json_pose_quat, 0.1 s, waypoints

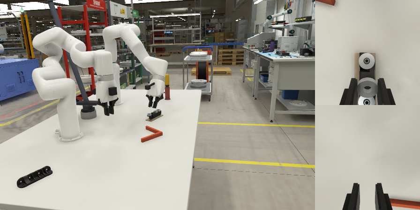R 288 -331 159, 0 1 -100, 50 87 1, 20. L 432 19 94, -17 -40 -90, -92 39 1, 26. Camera 764 -1432 507, -20 94 -27, 98 19 -4
{"right": {"position": [0.288, -0.331, 0.159], "rotation": [0.001, -0.257, -0.966, -0.004], "gripper": 0.020}, "left": {"position": [0.432, 0.019, 0.094], "rotation": [0.188, 0.540, -0.812, 0.121], "gripper": 0.026}}

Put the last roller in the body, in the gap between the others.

{"right": {"position": [0.255, -0.420, 0.149], "rotation": [0.001, -0.446, -0.895, 0.000]}, "left": {"position": [0.433, 0.017, 0.082], "rotation": [0.187, 0.542, -0.809, 0.127], "gripper": 0.015}}
